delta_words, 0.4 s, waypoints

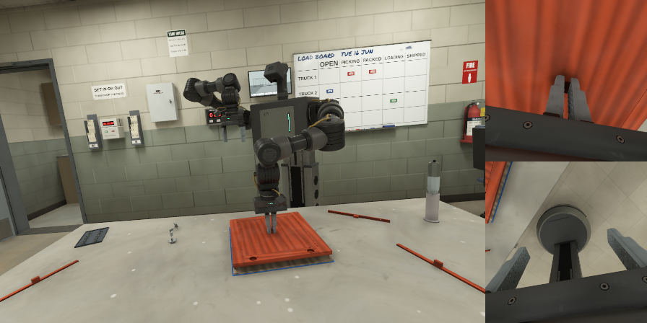R -50 74 1143, -1 100 0, -77 -1 64, 110. L 69 380 760, 0 100 1, -100 0 -9, 7. Base. Camera 428, -1 16 99, 100 9 0

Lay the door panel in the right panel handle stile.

R near 1 L down 1 near 1 open 15 B500500500
